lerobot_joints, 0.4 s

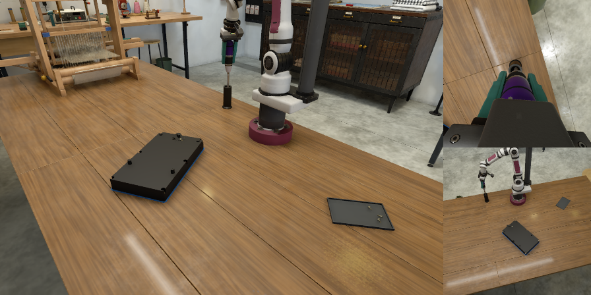R joints 99 0 124 -18 52 4, -64 -323 221, -8 -19 -98, -91 41 0, 34. Camera 803 615 538, -57 -64 -52, -75 66 1
{"j1.pos": 99.1, "j2.pos": 0.2, "j3.pos": 123.7, "j4.pos": -17.8, "j5.pos": 52.0, "j6.pos": 4.0, "grip.pos": 43}

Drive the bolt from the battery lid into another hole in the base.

{"j1.pos": 97.0, "j2.pos": -4.4, "j3.pos": 116.3, "j4.pos": -21.0, "j5.pos": 66.3, "j6.pos": -4.3, "grip.pos": 0}
